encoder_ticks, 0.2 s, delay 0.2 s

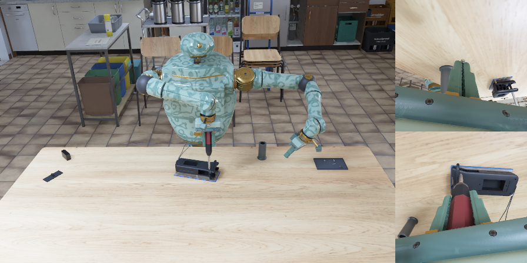R joints 121 0 -105 83 -95 94 -132, 469 62 204, -3 0 -100, 4 -100 0, 30. L joints 64 89 -72 95 -87 93 21, 370 439 76, -14 -53 -84, 80 -56 22, 2. Torso joints 247. Base. Camera 1936 128 1078, -87 -7 -48, -6 100 -4
3428,2042,849,2992,967,3114,544,30,2771,3058,1230,3133,1063,3101,2292,2,247,0,0,2048

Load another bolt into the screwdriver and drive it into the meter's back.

3434,2044,851,2994,969,3118,543,0,2831,2992,1165,3157,1174,3074,1899,0,244,0,0,2048
